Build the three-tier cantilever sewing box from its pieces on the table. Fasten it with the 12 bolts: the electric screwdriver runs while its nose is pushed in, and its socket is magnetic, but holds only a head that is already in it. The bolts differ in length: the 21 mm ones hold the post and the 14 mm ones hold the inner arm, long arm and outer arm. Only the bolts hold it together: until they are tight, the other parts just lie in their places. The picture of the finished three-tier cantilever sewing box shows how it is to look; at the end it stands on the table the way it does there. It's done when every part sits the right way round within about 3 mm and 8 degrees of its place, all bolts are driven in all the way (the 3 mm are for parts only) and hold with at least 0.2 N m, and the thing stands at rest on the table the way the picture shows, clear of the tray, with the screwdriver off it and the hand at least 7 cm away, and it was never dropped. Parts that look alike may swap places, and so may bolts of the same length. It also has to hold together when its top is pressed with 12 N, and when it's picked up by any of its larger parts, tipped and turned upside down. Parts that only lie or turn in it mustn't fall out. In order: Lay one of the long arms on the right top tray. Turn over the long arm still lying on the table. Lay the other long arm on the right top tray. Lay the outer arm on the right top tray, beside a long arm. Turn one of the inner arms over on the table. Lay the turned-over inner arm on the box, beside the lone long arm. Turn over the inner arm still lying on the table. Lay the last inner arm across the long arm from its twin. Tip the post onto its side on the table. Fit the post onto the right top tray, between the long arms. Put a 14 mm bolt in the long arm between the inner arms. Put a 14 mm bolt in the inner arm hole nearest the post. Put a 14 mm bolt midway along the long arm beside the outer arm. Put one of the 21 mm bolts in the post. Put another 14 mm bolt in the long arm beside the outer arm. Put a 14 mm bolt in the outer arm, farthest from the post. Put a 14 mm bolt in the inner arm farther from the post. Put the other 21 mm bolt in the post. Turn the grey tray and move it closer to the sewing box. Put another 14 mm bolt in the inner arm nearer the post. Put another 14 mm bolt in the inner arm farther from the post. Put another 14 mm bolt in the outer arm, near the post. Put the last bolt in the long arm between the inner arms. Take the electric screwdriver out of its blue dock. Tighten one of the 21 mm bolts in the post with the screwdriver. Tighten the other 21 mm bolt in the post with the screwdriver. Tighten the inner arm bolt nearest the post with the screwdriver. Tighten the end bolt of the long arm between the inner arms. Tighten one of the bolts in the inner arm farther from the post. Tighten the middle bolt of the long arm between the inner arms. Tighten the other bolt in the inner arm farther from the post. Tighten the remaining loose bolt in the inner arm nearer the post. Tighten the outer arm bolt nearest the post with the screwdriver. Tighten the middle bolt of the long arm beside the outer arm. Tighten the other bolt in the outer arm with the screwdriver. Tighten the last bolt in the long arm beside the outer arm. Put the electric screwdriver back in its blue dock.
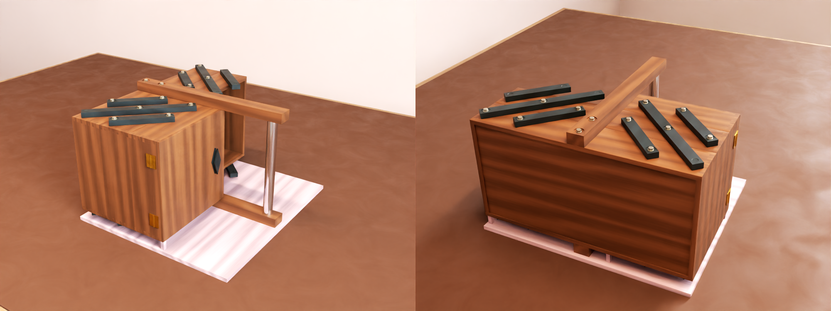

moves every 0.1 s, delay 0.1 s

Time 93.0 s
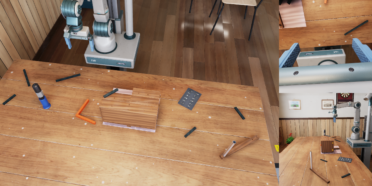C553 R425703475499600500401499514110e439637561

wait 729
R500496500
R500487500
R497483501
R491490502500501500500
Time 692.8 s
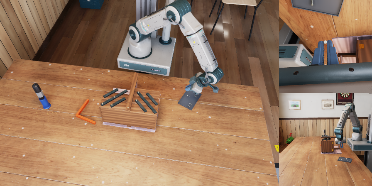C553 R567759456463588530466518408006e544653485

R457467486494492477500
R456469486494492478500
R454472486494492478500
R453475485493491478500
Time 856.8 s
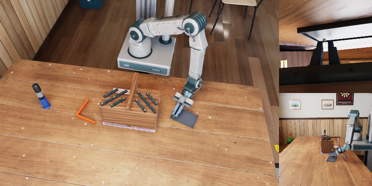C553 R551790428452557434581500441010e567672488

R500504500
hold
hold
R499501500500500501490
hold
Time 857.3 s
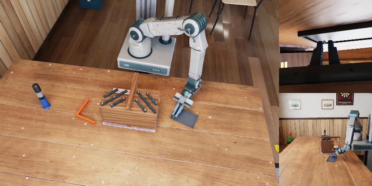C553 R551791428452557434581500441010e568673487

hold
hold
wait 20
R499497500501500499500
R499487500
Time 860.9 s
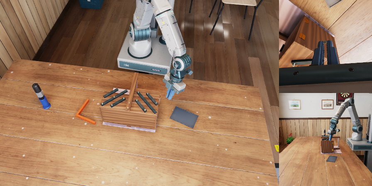C553 R537744429486598486560497420006e510633497

R459472493513510477500
R456480492512509476500
R457491492511509477500
R462505493509508479500
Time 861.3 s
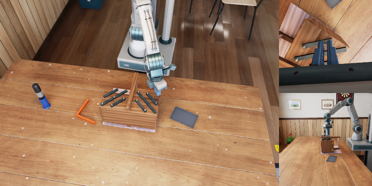C553 R521733426517599503547495412006e496631499

R471516495507507483500
R481522497504505489500
R490522498502503494500
R496519499
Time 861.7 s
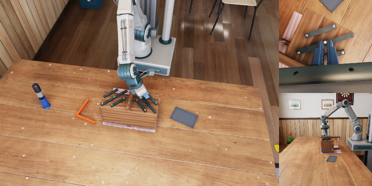C553 R509737424540591511537495407006e484636492

R498513499
R499506500
hold
hold
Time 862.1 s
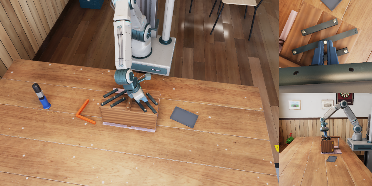C553 R508743424542590511536494407006e482639489

hold
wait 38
R500501500
R500504500
R501507500500500499500e502503496
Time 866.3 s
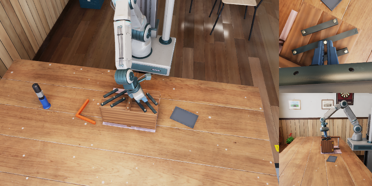C553 R508743424542590511536494407006e482639489

R501507501
R501506501
R500504501
hold
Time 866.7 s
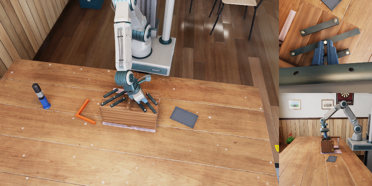C553 R508746424543590511535494407006e482640487

R500501500
R500501500
hold
R500501500
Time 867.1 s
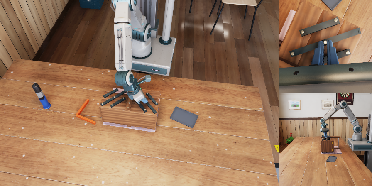C553 R508746424543590511536494407006e482640487

R500501500
hold
R500501500
R500501500
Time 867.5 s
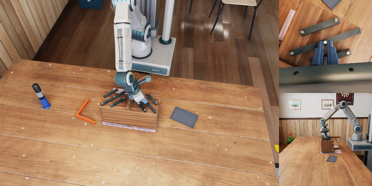C553 R508747424543590511536494407006e482640487

R500502500
hold
R500501500
hold
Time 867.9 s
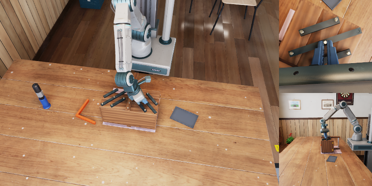C553 R508747424543590511536494407006e482640487

hold
hold
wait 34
R500500500501500500515
R500500500501500500507
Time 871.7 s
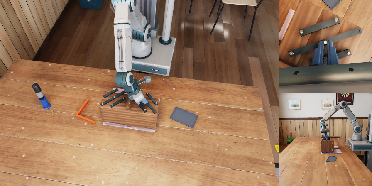C553 R508747424543590511536494407006e482640487

hold
hold
hold
R499493500
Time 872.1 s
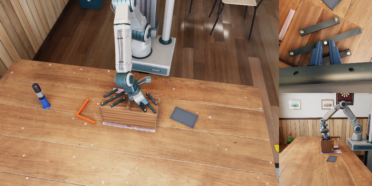C553 R508747424543590512536495407013e482640486

R499483500
R491477502500501500500
R480478504502504501500
R464482506504511504500
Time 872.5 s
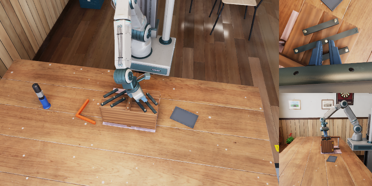C553 R506741424543590511535495406013e483638489

R452485507507517506509
R446488509508521507500
R443492509509523507507
R443494509508523507500
